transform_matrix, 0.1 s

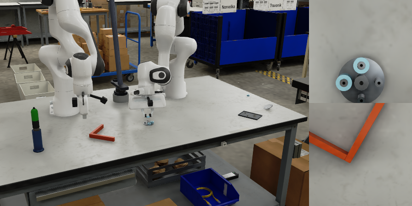R 459 -361 131, 0 0 -100, 96 -28 0, 25. L 384 5 39, 30 -8 -95, -26 -97 0, 17. Camera 1992 -768 749, -84 42 -34, 45 89 1
right matrix: 0.279 0.960 -0.001 0.459 0.960 -0.279 -0.001 -0.361 -0.001 0.000 -1.000 0.131; gripper: 0.025
left matrix: 0.919 -0.258 0.298 0.384 -0.245 -0.966 -0.081 0.005 0.309 0.002 -0.951 0.039; gripper: 0.017

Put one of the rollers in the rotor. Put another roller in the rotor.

right matrix: 0.279 0.960 0.001 0.459 0.960 -0.279 -0.001 -0.361 0.000 0.001 -1.000 0.131
left matrix: 0.919 -0.258 0.298 0.385 -0.245 -0.966 -0.081 0.004 0.309 0.002 -0.951 0.034; gripper: 0.000
